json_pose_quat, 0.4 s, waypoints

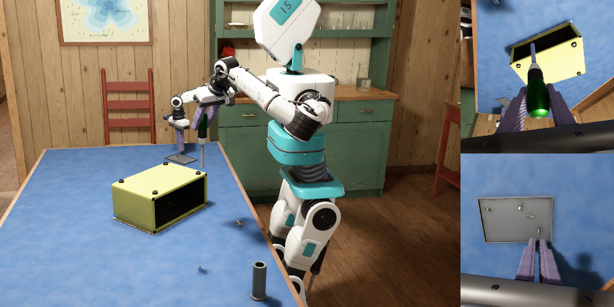R 474 -598 41, -4 -2 -100, 52 -86 0, 8. L 446 201 390, 27 -48 -83, 87 49 0, 38. Base. Camera 600 1767 829, -15 -93 -33, -99 16 1
{"right": {"position": [0.474, -0.598, 0.041], "rotation": [0.005, 0.963, 0.268, -0.025], "gripper": 0.008}, "left": {"position": [0.446, 0.201, 0.390], "rotation": [0.250, 0.481, 0.828, -0.146], "gripper": 0.038}, "base": [0.000, 0.000, 0.000]}

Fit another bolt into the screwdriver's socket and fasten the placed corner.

{"right": {"position": [0.477, -0.596, 0.035], "rotation": [0.006, 0.953, 0.303, -0.025], "gripper": 0.009}, "left": {"position": [0.446, 0.201, 0.391], "gripper": 0.000}}
